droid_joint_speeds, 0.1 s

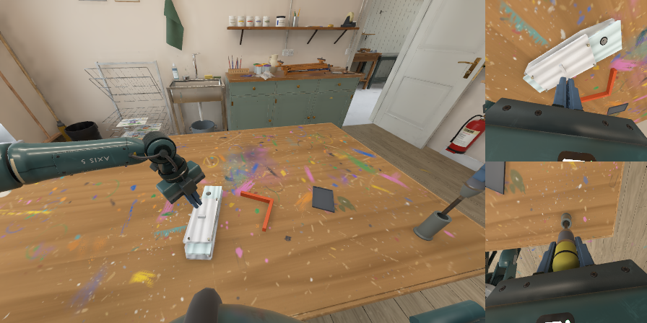R joints 94 93 -73 76 -96 110 -24, 312 -647 1015, 0 0 -100, 10 -100 0, 34. L joints 96 30 -104 96 -81 66 99, 472 60 877, 1 -24 -97, 58 -79 20, 3. Torso joints 339. Base. Camera 115 -16 1282, 79 -14 -60, -18 -98 0

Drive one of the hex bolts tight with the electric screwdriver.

[0.06, 0.02, 0.10, 0.12, 0.01, 0.16, 0.02, 1.00, -0.10, 0.14, 0.10, 0.06, 0.01, -0.13, -0.70, 0.94, 0.000, 0.000, 0.000, 0.00]
